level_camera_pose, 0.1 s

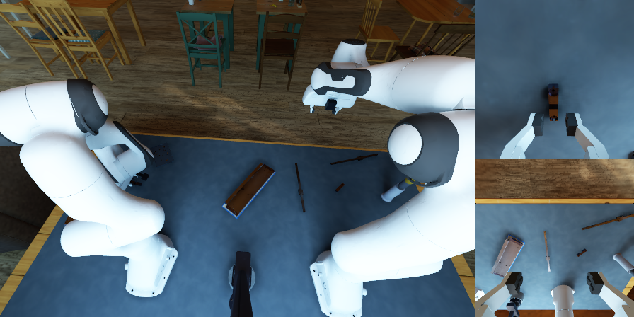R 370 586 682, 0 100 0, 100 0 -9, 80. L -514 865 497, -1 100 0, -22 0 -98, 27. Camera 904, 0 81 59, 100 0 0
R593646420500600500600500491080 L372716374499600500478500402027

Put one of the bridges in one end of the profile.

L372719374
